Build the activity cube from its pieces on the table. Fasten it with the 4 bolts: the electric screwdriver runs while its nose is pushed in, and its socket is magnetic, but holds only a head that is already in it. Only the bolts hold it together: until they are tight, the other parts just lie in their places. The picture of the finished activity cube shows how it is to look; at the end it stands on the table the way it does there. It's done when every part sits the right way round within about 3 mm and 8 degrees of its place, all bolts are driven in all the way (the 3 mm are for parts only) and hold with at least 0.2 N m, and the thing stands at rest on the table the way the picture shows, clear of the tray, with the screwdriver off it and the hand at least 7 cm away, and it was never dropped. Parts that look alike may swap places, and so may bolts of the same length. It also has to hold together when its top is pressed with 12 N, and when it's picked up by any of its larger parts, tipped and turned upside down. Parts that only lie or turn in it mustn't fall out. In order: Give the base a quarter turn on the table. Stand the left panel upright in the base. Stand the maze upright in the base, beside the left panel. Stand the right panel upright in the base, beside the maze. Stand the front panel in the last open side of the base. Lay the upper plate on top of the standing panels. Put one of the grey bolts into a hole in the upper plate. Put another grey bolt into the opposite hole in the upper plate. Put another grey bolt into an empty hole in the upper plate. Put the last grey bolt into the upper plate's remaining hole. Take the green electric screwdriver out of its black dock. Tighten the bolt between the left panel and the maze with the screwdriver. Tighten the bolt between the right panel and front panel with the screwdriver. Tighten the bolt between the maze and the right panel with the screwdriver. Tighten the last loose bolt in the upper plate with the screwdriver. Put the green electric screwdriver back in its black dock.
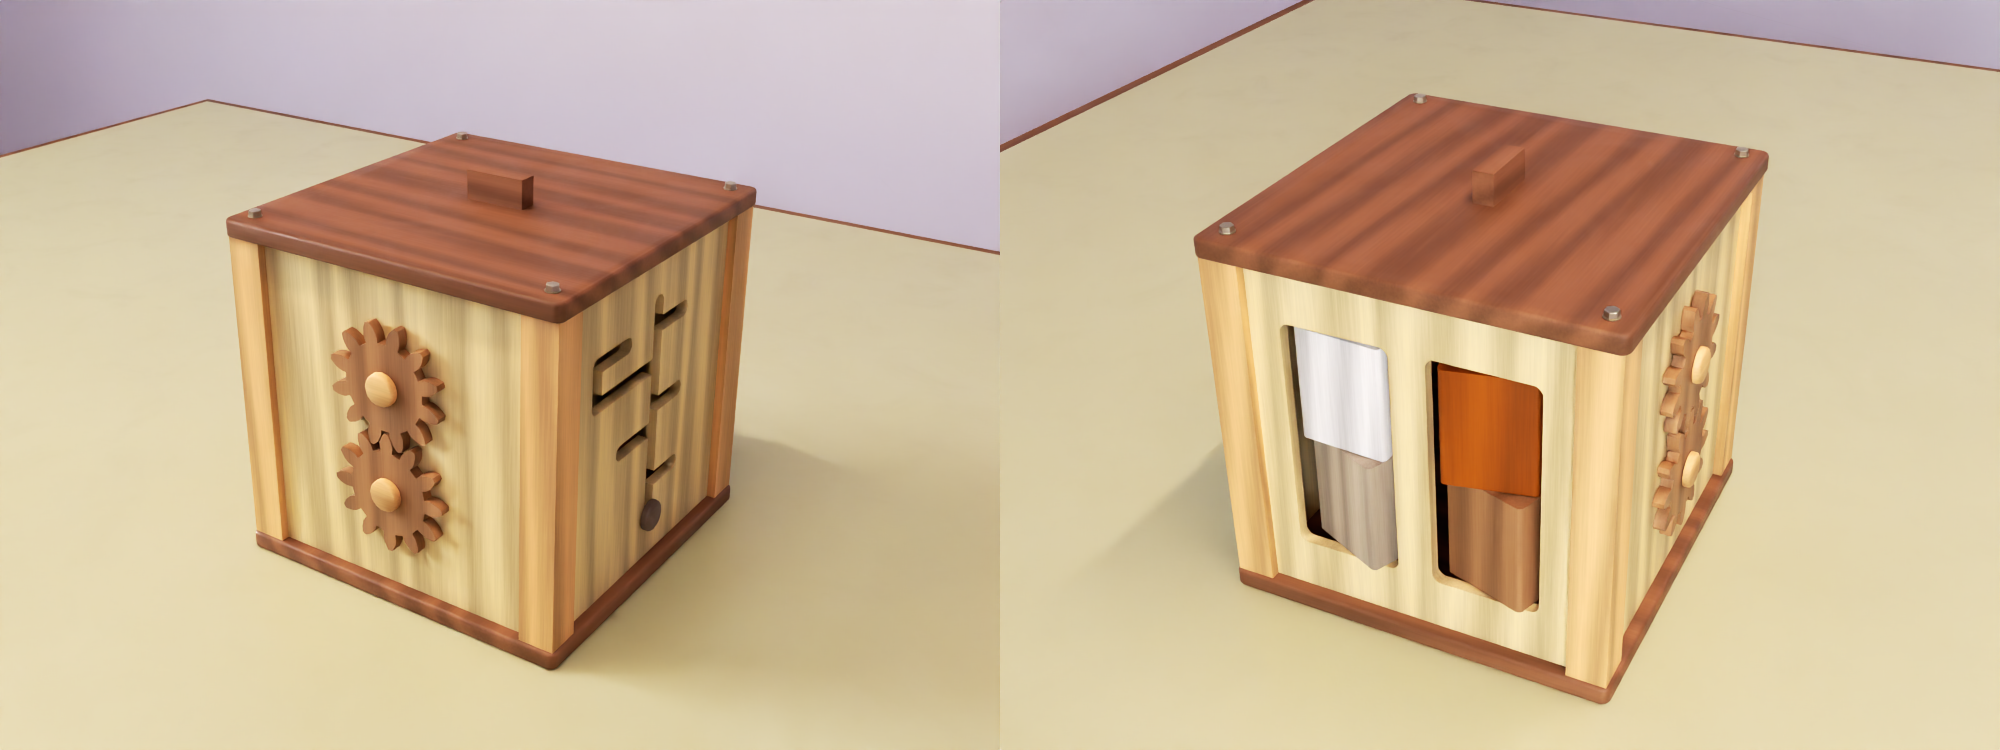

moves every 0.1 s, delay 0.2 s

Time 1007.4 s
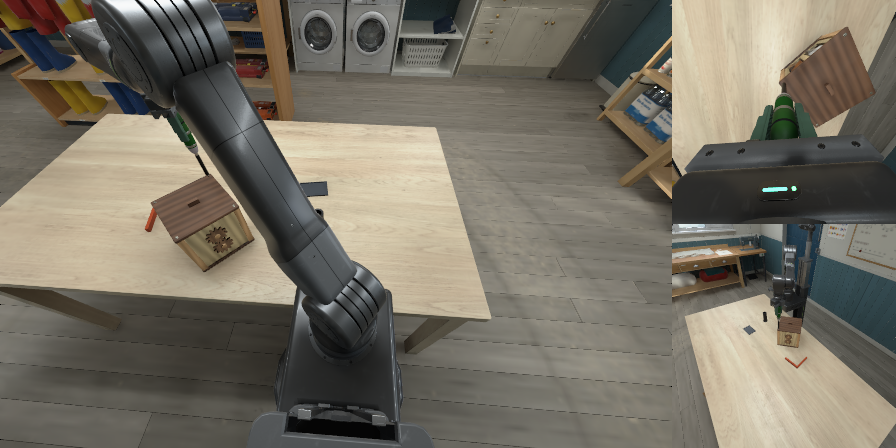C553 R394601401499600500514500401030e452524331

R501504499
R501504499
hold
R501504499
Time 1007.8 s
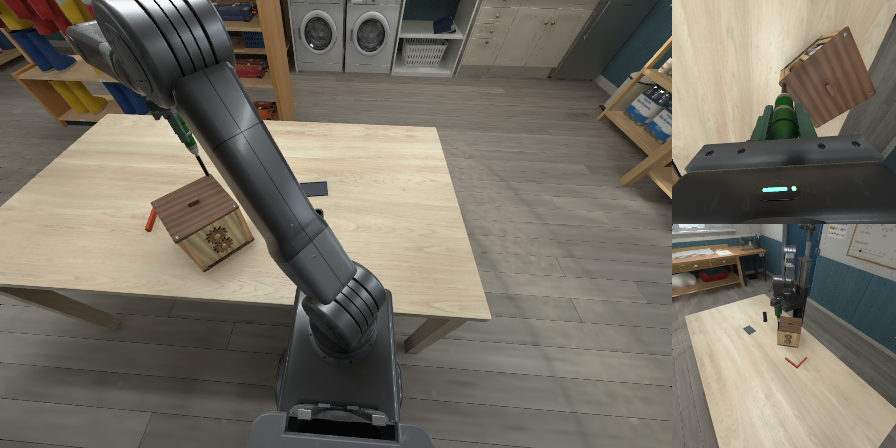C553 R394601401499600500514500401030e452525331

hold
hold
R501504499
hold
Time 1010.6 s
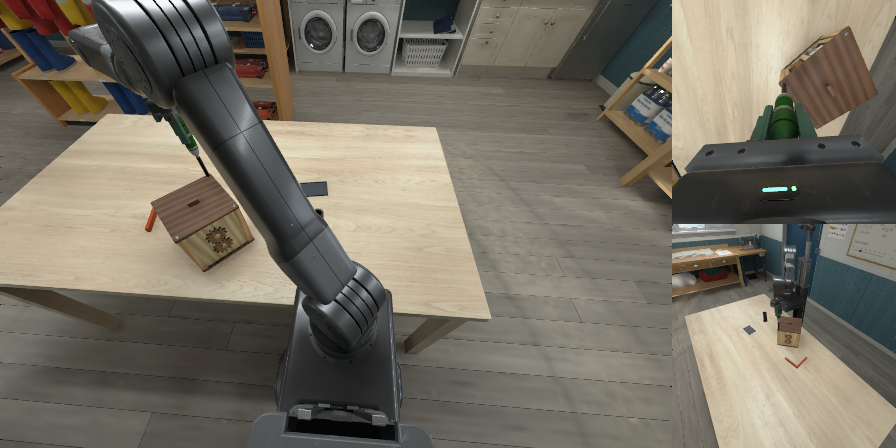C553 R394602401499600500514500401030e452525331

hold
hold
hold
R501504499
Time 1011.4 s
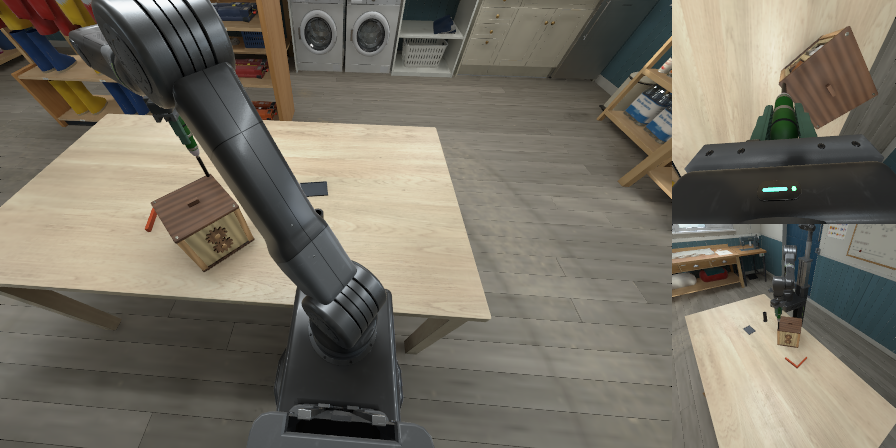C553 R394603401499600500514500401030e452525331

R501504499
hold
hold
hold
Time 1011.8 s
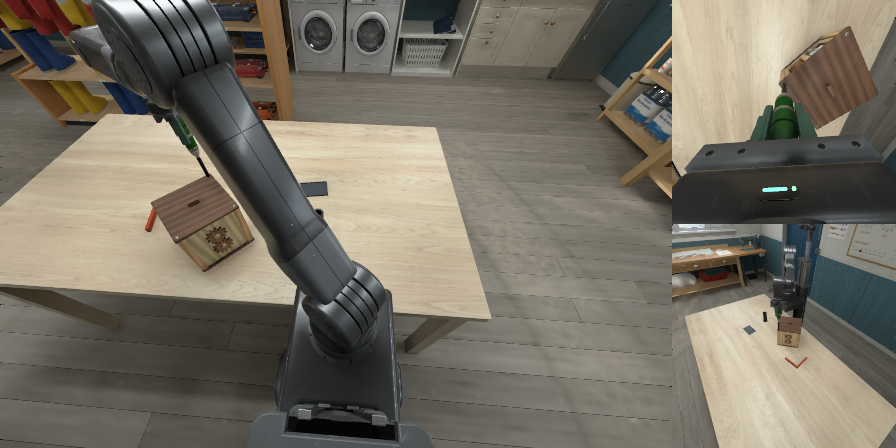C553 R394603401499600500514500401030e452525331

R501504499
hold
hold
R501505499
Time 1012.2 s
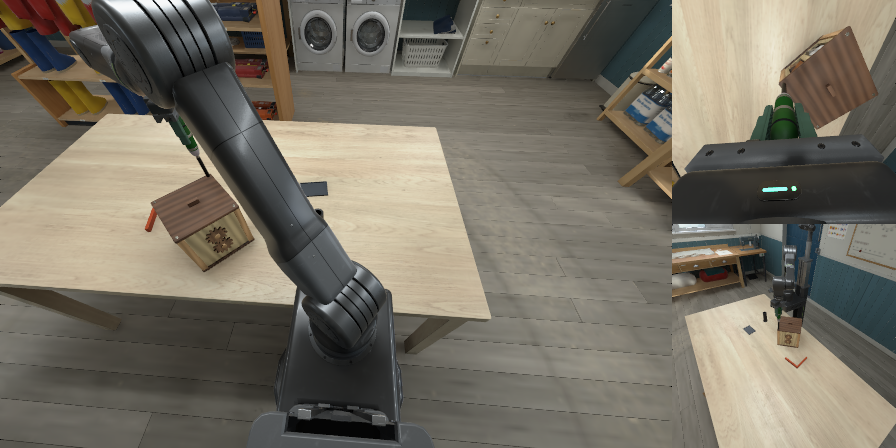C553 R394603401499600500514500401030e452525331

hold
R501504499
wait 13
R501503499
R501500499
R501497499
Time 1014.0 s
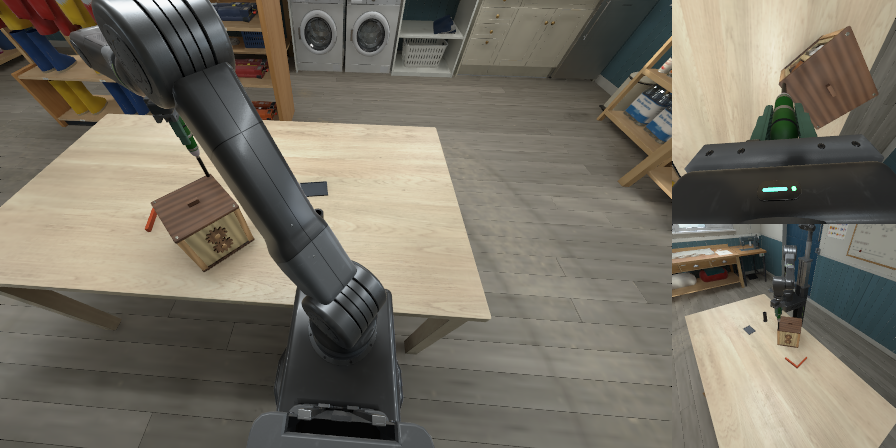C553 R394603401499600500514500401030e452525331

R501494499
R501488499
R501481499
R501480499
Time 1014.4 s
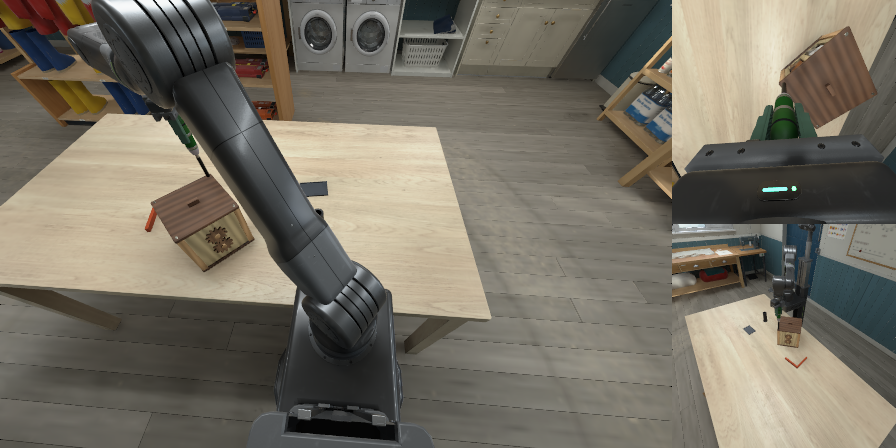C553 R394600401500600500514500401030e452524330

R501483499
R501488499
hold
R501498499
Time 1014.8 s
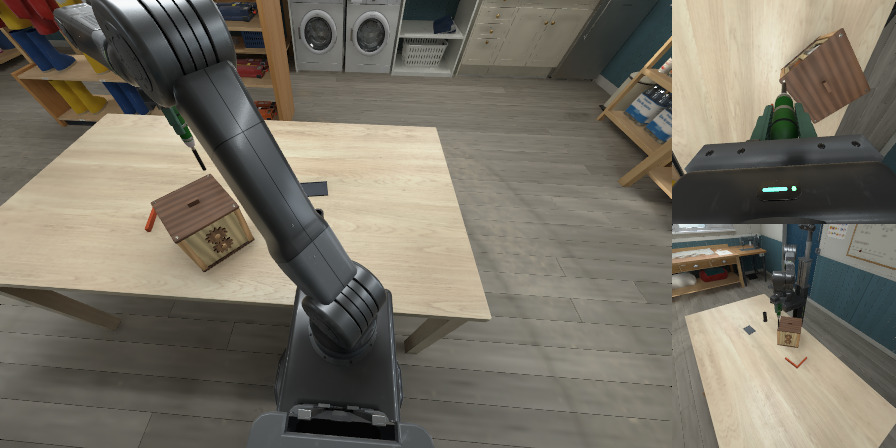C553 R394594401500600500514500401030e453524330

hold
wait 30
R503498499
R515499498501500499500
R529499498502500497500
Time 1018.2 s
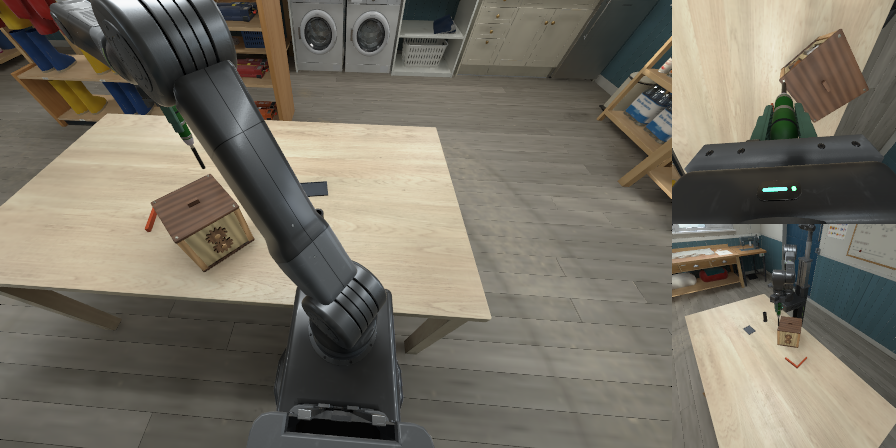C553 R394594401500600500514500401030e453524330

R542500496503501496500
R549501495504501495500
R551502493504500495500
R552503491503499495500
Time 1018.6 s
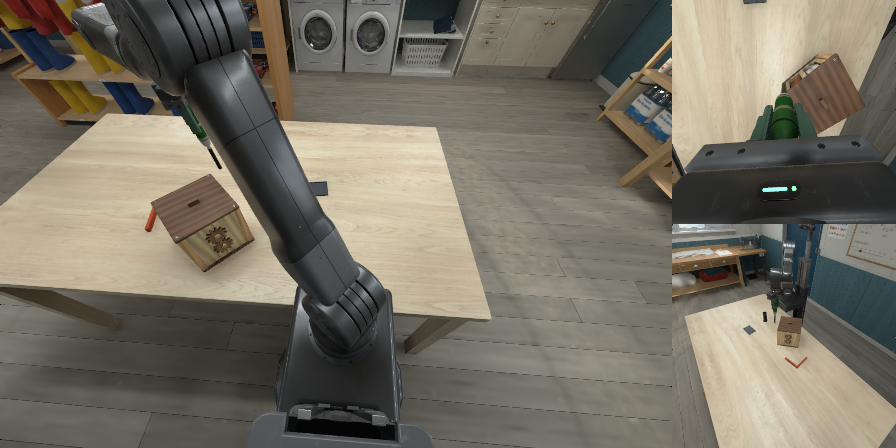C553 R411595400505600504513504401030e462517325

R552504488502499495500
R551506486502499496500
R549508484501498498500
R549510484
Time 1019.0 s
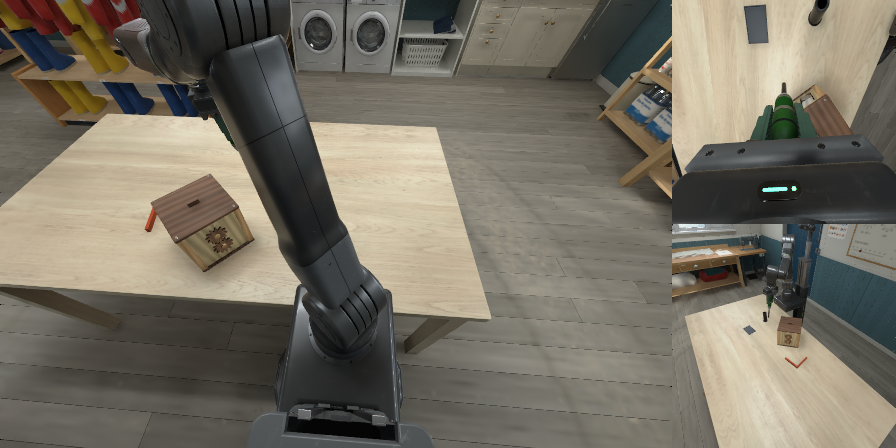C553 R433597395511599508515507401030e474510317

R548513483499499501500
R546515482498500504500
R546516483497500505500
R546517485496501506500
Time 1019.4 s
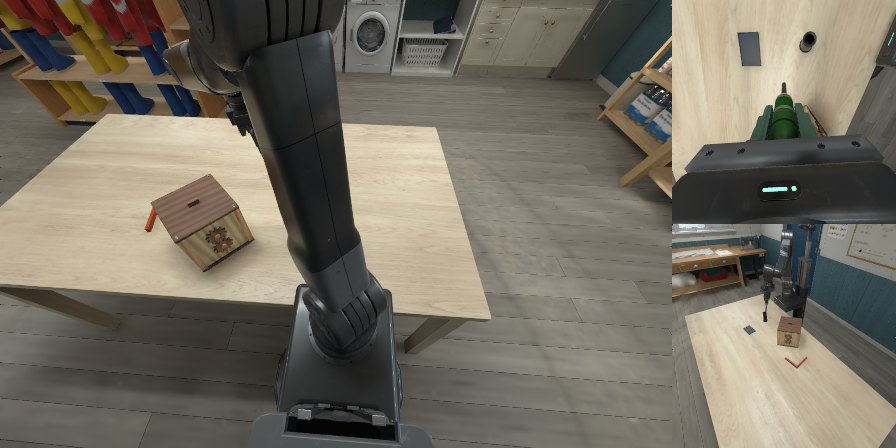C553 R457605387507600507517506402030e486506309

R544516486496501505500
R542514486497501504500
R538511486497501502500
R532509487498501501500
